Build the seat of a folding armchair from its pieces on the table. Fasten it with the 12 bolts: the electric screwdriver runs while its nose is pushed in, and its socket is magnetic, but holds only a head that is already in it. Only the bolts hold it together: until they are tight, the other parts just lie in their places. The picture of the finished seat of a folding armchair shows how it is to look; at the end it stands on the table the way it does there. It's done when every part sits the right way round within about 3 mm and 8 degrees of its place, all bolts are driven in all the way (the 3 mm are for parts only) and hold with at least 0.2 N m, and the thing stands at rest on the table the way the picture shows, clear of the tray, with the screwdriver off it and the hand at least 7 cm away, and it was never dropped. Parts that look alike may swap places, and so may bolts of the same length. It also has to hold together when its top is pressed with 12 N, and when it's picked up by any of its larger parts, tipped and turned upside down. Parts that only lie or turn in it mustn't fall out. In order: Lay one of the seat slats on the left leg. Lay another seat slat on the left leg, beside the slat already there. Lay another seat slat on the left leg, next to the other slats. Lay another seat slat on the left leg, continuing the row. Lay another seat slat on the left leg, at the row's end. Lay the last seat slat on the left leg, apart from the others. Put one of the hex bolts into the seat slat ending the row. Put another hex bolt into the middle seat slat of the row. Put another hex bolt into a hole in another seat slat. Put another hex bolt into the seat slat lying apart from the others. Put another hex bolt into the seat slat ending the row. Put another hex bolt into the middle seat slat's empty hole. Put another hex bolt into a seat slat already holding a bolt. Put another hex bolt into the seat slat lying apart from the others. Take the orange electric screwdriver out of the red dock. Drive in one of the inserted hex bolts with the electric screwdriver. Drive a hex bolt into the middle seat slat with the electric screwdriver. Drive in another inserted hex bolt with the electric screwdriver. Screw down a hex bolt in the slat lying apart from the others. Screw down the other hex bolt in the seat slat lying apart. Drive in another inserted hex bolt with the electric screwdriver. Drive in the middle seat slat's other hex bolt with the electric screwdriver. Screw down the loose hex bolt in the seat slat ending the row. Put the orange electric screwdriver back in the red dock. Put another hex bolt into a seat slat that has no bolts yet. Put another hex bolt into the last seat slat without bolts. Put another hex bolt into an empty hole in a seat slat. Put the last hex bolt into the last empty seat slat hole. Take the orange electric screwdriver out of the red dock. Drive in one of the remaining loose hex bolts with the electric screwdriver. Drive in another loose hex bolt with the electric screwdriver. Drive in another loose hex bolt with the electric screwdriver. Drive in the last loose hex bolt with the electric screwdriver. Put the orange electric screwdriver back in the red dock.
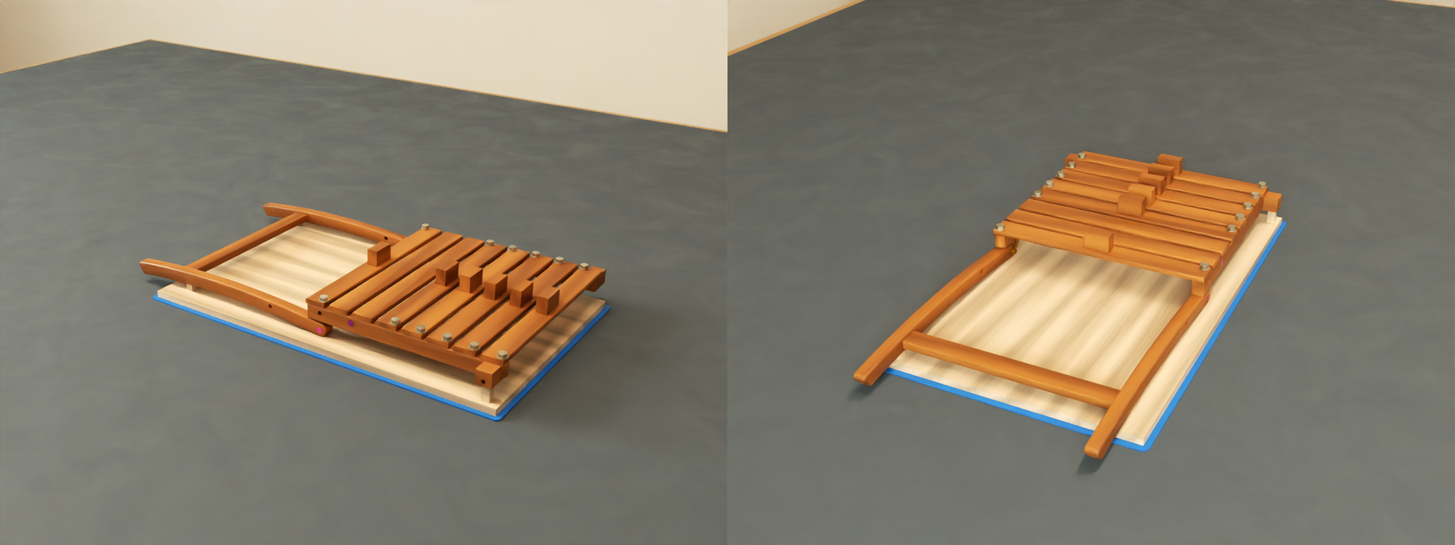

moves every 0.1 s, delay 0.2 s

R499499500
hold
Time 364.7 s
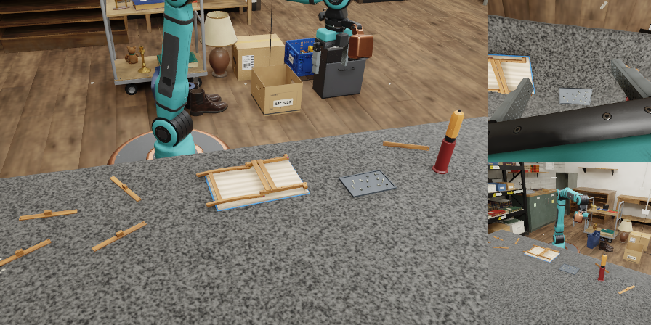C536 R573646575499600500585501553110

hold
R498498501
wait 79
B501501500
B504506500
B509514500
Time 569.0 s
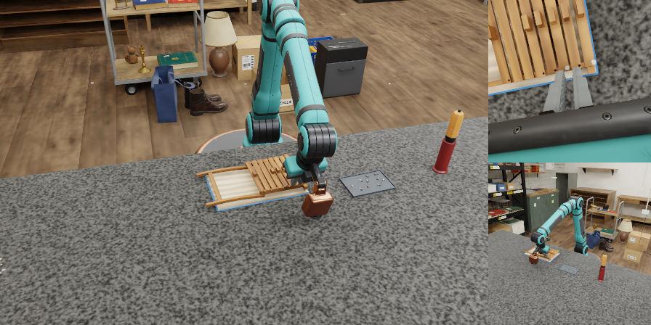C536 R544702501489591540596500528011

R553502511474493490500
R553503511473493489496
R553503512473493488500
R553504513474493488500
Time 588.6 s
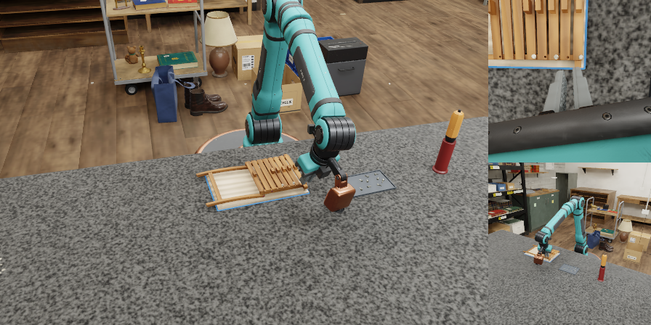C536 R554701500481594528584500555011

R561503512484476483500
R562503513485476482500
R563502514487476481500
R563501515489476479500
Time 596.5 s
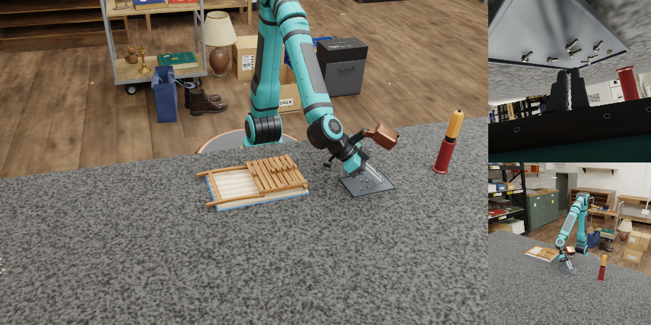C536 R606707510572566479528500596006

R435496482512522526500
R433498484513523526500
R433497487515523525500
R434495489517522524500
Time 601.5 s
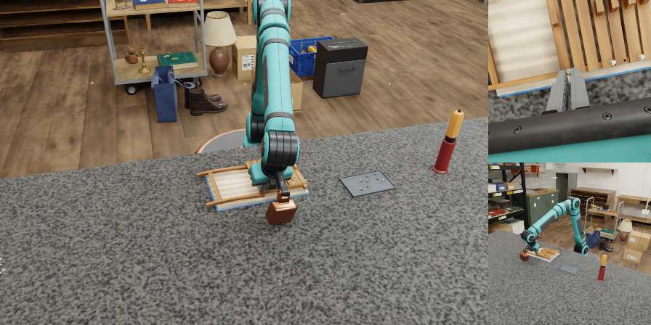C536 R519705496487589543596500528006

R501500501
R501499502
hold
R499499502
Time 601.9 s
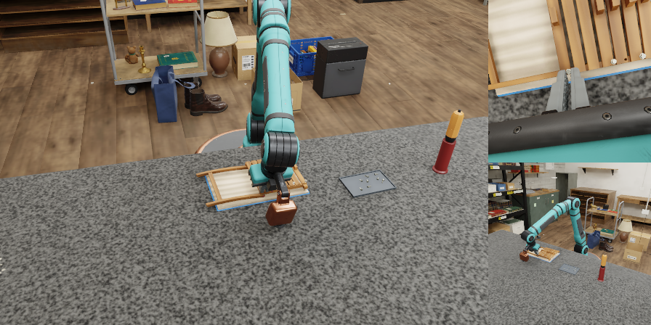C536 R519706496487589543596500528006

R499500501
hold
R501500501
hold
hold
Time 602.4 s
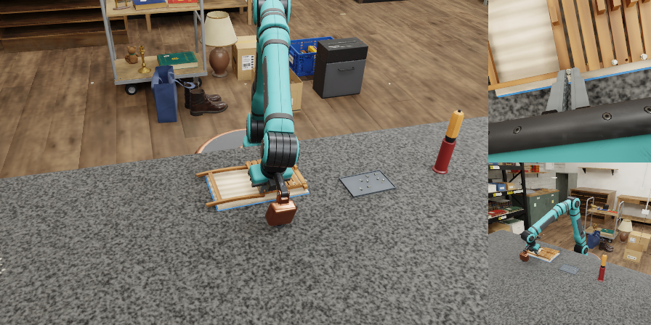C536 R519706496487589543596500528006

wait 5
R501499501
R501500501
R502501501
hold
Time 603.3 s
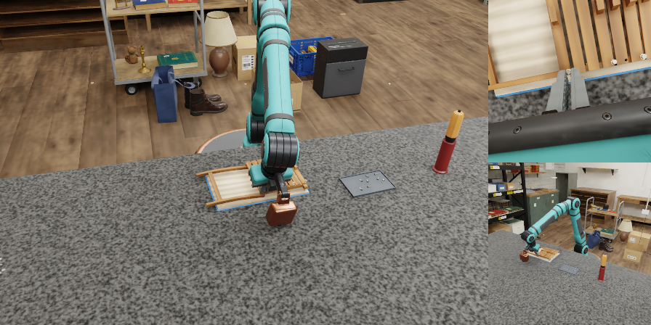C536 R519707496487589543596500528006

hold
R500500502
hold
R499499501
R500499500
hold
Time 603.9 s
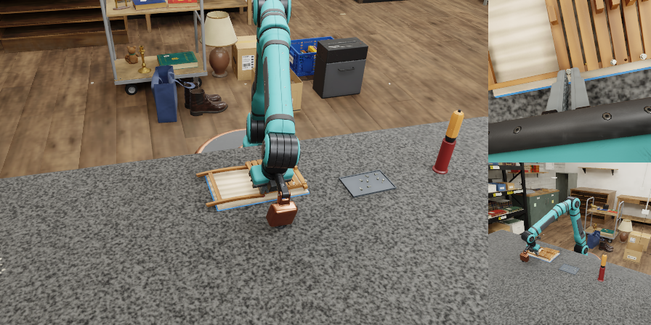C536 R519707496487589543596500528006

R501500501
R500500501
hold
hold
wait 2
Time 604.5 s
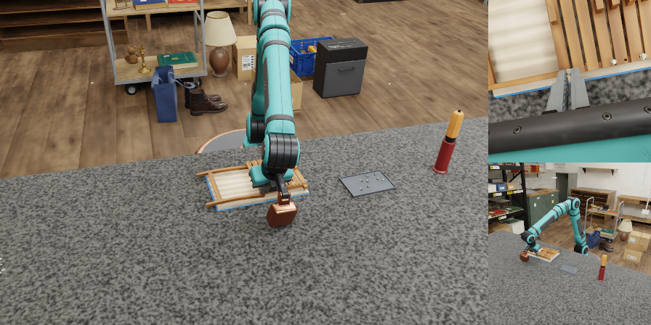C536 R519707496488589544596500528006

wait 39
R500499501
R500498501499500500514
R500498501499500500505
R500498501
R500498501500500500500
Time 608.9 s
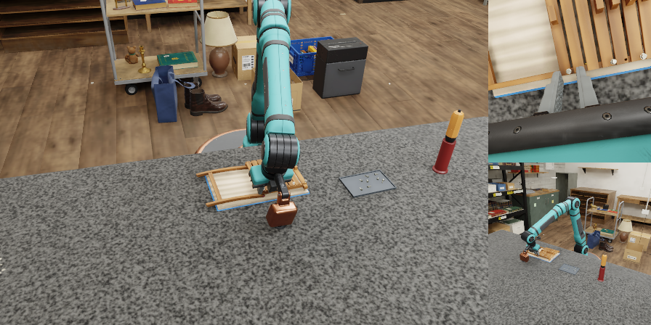C536 R519707496488589543596500528020

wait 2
R501497500
R504489497499498500500
R510479494497495499500
R523477496494487498500
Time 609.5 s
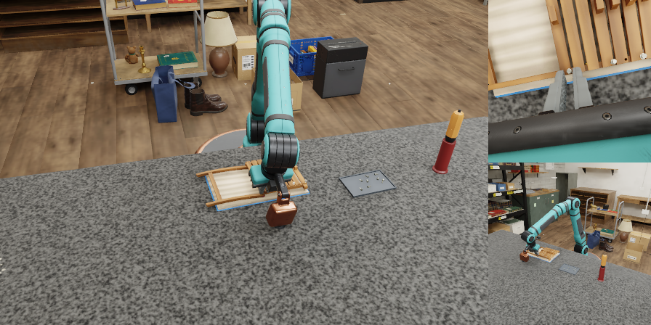C536 R519706496488589543596500528011

R538485501490477496500
R550495507487470493500
R553500508486467491500
R554502509487467489500
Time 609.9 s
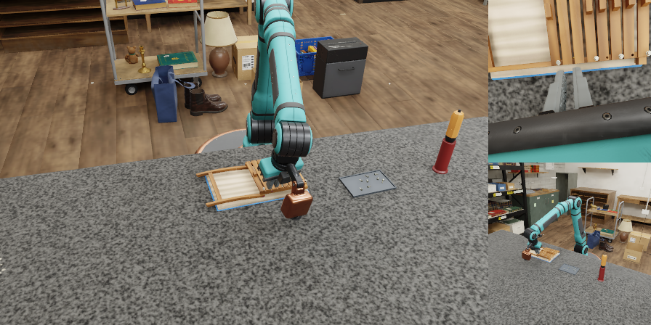C536 R529700495483593532588500547011

R554503510488467488500
R556502511489467487500
R557501512491467486500
R558501512493467485500
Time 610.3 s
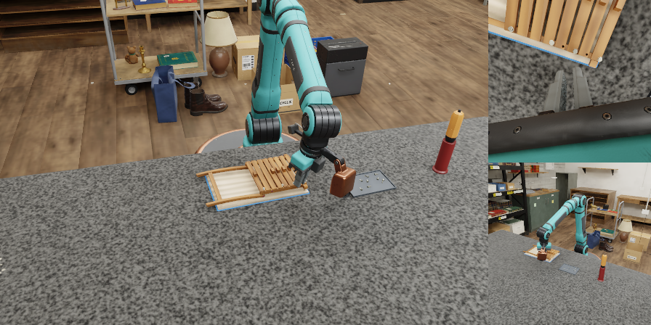C536 R549701498487599510560500580011

R557501511494467484500
R556501511496467483500
R556501511498467483500
R556502513500467483500
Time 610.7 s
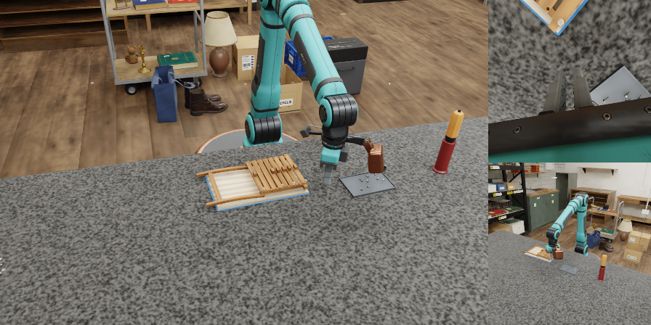C536 R571702502504600499521500598011

R557502516502468483500
R550504516503471485500
R540506513503477488500
R525506509502485492500
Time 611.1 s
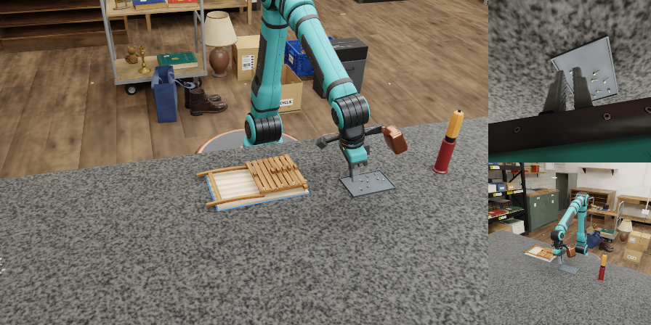C536 R592703507524597505478500598011

R512503505
hold
hold
hold
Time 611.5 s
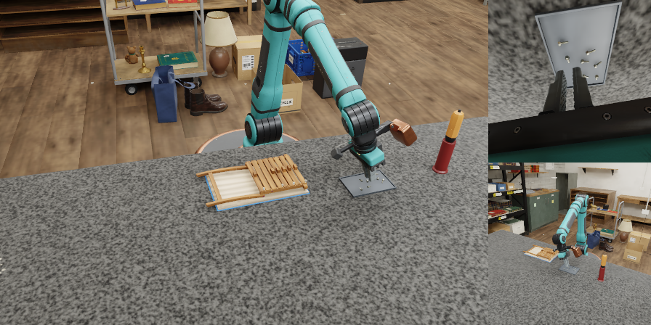C536 R601705509531594512461501592011

hold
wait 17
R500500501502499496500
R500502501504499490500
R500504501506499485500
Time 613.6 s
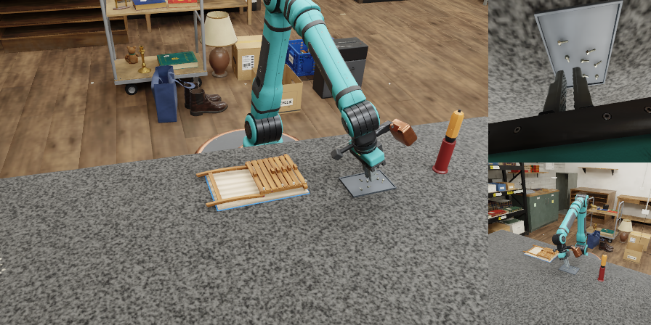C536 R601705509533594513461500592011

R499505501507499484500
R500506501508499483500
R500506500508499483500
R501506500507499483500
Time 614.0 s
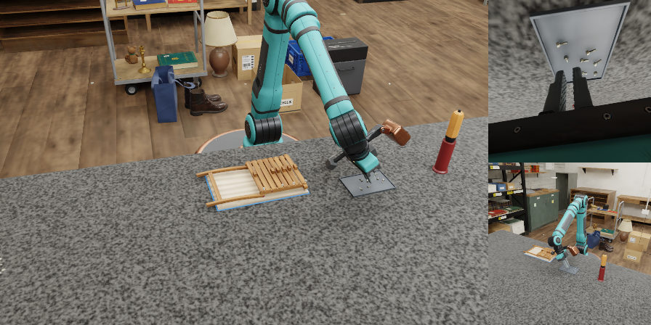C536 R601707509550584521460500592011

R500505500507499483500
R500505500507499483500
R500505500508499483500
R500505501506499487500
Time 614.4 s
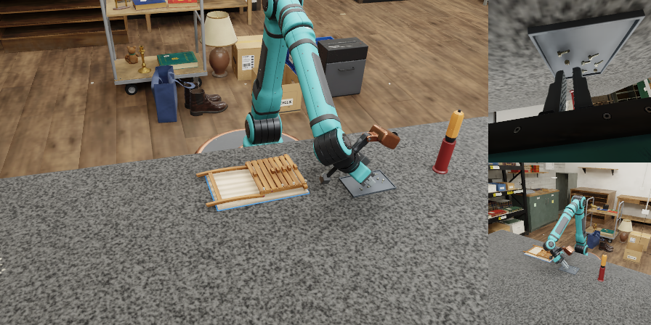C536 R601710509565570529459501591011

R500505501
R500503502
R500502502
hold
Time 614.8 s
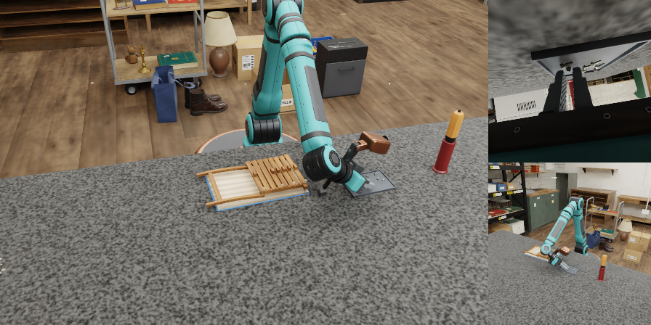C536 R601712509574558533458501591011

hold
R500499502500500500489
hold
hold
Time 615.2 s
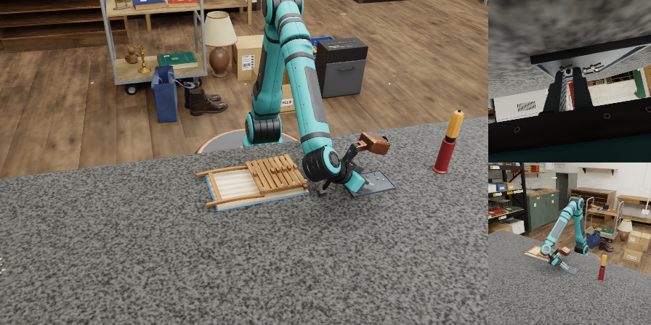C536 R601712509574558533458501591006

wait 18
R499490501500502501500
R498477501500504501500
R495471502499512503500
R491478503498523506500
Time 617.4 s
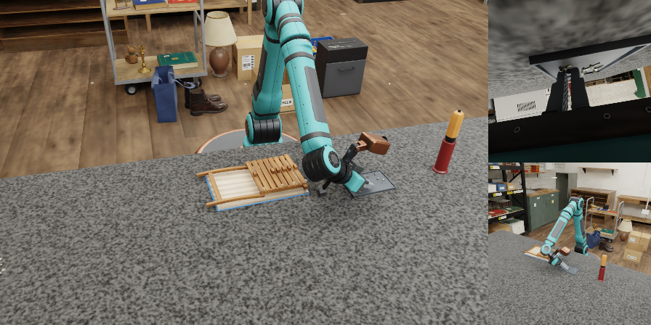C536 R600711509574558533460500592006

R487489504497531508500
R485496504498535509500
R485498504499535510500
R485498505500535510500
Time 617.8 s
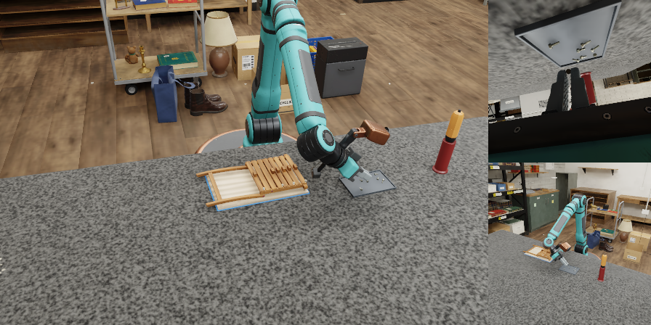C536 R597704510576565509488500599006

R483498506501535510500
R481498506502535509500
R481499506503534509500
R481499507503533508500
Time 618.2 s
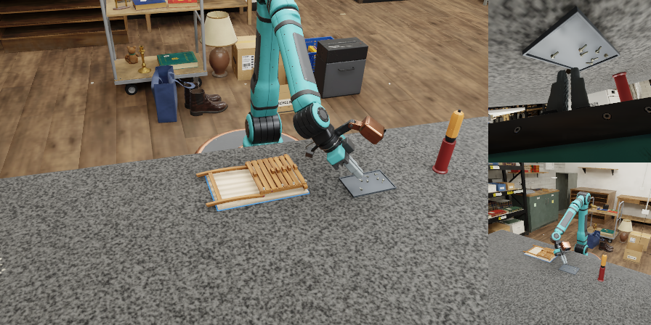C536 R591704512564574479533499594006

R483498507504532508500
R483497507505530507500
R484497507505529506500
R484498507506528505500
